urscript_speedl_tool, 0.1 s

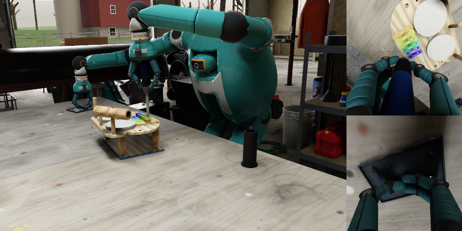R -468 380 1558, -1 100 1, 84 0 54, 0, tips 0 -6 128, 12 5 130, -12 5 129. L -97 178 1044, 5 100 2, -99 5 14, 17, tips 0 18 145, 12 -18 146, -12 -15 147. Base. Camera 383, -1 26 96, 100 3 0

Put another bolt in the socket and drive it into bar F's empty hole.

speedl(in_tool([0.000, 0.000, -0.005, 0.00, 0.00, 0.00]), a=5) # right
rq_move(255) # right
set_thumb([0.000, 0.000, 0.000]) # right
set_index([0.000, 0.000, 0.000]) # right
set_middle([0.000, 0.000, 0.000]) # right
speedl(in_tool([0.000, 0.000, 0.000, 0.00, 0.00, 0.00]), a=5) # left
rq_move(251) # left
set_thumb([0.000, 0.000, 0.000]) # left
set_index([0.000, 0.000, 0.000]) # left
set_middle([0.000, 0.000, 0.000]) # left
set_base([0.000, 0.000, 0.00])
